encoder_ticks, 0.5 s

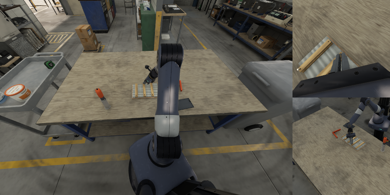R joints 26 52 78 47 44 -98, 616 -142 48, 44 35 -83, 63 -78 0, 6. Torso joints 430. Base. Camera 9 121 688, 55 -25 -80, -42 -91 0
2341,2641,2934,2579,2549,937,6,430,0,0,2048

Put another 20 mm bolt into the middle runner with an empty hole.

2342,2644,2934,2580,2548,934,0,430,0,0,2048
